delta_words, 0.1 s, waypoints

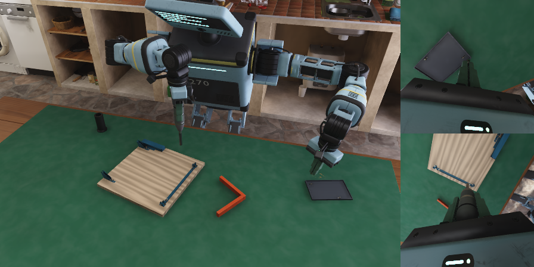R -83 601 904, -3 100 0, -17 0 99, 35. L 410 814 839, -14 99 4, -60 -12 79, 2. Base. Camera 889, -1 60 80, 100 1 0

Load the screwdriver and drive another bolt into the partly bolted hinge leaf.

R up 1 near 1 ccw 3 close 10 L left 29 up 2 away 3 tipaway 1 cw 3 tipleft 5 close 2 B500500500
